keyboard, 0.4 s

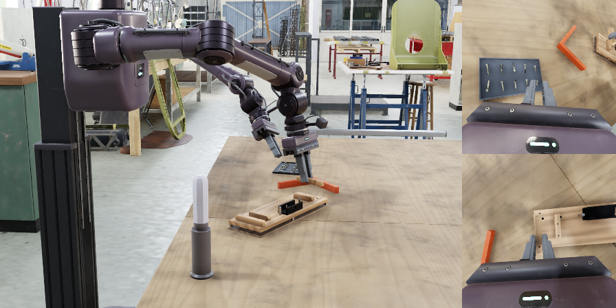R 209 430 1588, 19 97 -14, -64 2 -77, 12. L 156 443 1943, 41 76 -51, -46 -31 -83, 13. Base. Camera 1265, 0 22 97, 100 0 0

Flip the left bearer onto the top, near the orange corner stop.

R> d5 f23 s9 k1 q1 x12
